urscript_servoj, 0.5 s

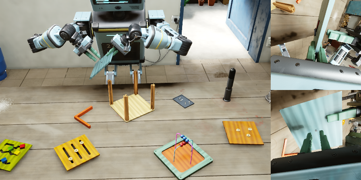R joints 116 53 -60 114 -66 75 -109, 462 -126 308, 6 68 -73, 8 73 68, 22. L joints 119 26 -65 107 106 -68 76, 440 -54 310, -7 -72 -69, -7 -68 73, 7. Torso joints 357. Base. Camera 1861 81 1049, -82 1 -57, 2 100 -2
servoj([2.0304, 0.9179, -1.0509, 1.9945, -1.1493, 1.3033, -1.9095]) # right
rq_move(204) # right
servoj([2.0714, 0.4462, -1.1418, 1.8626, 1.8541, -1.1842, 1.3303]) # left
rq_move(240) # left
set_torso([0.357])
set_base([0.000, 0.000, 0.0000])

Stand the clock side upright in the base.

servoj([2.0105, 1.0701, -0.9488, 1.9174, -1.0112, 1.4513, -2.0709]) # right
servoj([2.1793, 0.4399, -1.1566, 1.7577, 1.8555, -1.3939, 1.0909]) # left
rq_move(255) # left
set_torso([0.363])
